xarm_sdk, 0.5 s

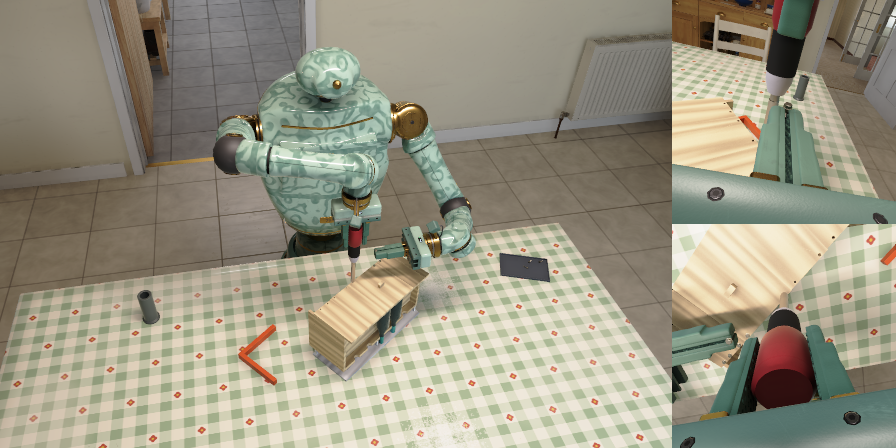R 476 4 333, 1 0 -100, 1 -100 0, 36. L 467 72 267, 0 -100 -6, -100 0 0, 2. Base. Camera 1487 -243 1318, -73 14 -67, 18 98 1
right.set_servo_cartesian([475.6, 4.2, 333.0, 179.9, -0.4, 0.5])
right.set_gripper_position(275)
left.set_servo_cartesian([467.5, 72.3, 267.3, -179.8, -86.6, -90.4])
left.set_gripper_position(13)
base.move(0.0, 0.0, 0.0)

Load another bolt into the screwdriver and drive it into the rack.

right.set_servo_cartesian([476.1, 2.9, 336.6, 180.0, -0.3, 0.5])
right.set_gripper_position(0)
left.set_servo_cartesian([468.0, 72.4, 266.9, -180.3, -86.6, -89.9])
left.set_gripper_position(3)
base.move(0.0, 0.2, 0.0)
